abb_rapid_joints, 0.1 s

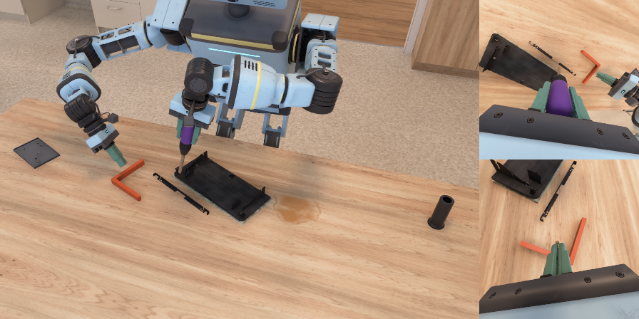R joints 81 67 -64 105 -77 60 -80, 489 -272 68, 11 60 -79, 95 18 26, 2. L joints 125 14 -82 86 -78 86 -107, 505 -25 244, -5 -25 -97, 1 -97 25, 34. Torso joints 383. Base. Camera 1341 382 942, -73 -22 -65, -30 95 1
T_ROB_R: MoveAbsJ [81.0,67.0,-63.9,104.8,-76.6,59.8,-79.5], vmax, fine, tool0;
T_ROB_R: g_MoveTo 1.6;
T_ROB_L: MoveAbsJ [124.7,14.4,-82.3,86.1,-77.8,86.5,-107.0], vmax, fine, tool0;
T_ROB_L: g_MoveTo 34.3;
Set_torso [383.2];
Set_base [0.0,0.0,0.0];

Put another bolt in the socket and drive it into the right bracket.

T_ROB_R: MoveAbsJ [81.1,63.7,-65.8,107.2,-76.7,54.3,-69.6], vmax, fine, tool0;
T_ROB_R: g_MoveTo 0.0;
T_ROB_L: MoveAbsJ [124.5,14.5,-82.4,86.1,-77.8,86.4,-107.1], vmax, fine, tool0;
T_ROB_L: g_MoveTo 25.3;
Set_torso [384.7];
